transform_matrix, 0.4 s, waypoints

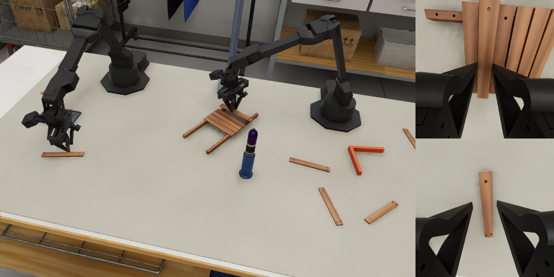R 541 -479 42, 0 0 -100, 97 26 0, 36. L 191 47 50, 4 6 -100, 87 -50 0, 20. Camera 1261 138 887, -72 -12 -69, -21 98 4
right matrix: -0.260 0.966 -0.002 0.541 0.966 0.260 -0.003 -0.479 -0.002 -0.002 -1.000 0.042; gripper: 0.036
left matrix: 0.499 0.866 0.039 0.191 0.864 -0.500 0.062 0.047 0.073 0.003 -0.997 0.050; gripper: 0.020

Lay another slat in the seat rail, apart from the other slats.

right matrix: -0.260 0.966 0.001 0.543 0.966 0.260 -0.002 -0.479 -0.002 0.000 -1.000 0.032
left matrix: 0.499 0.866 0.038 0.190 0.864 -0.500 0.059 0.048 0.070 0.003 -0.998 0.042; gripper: 0.015
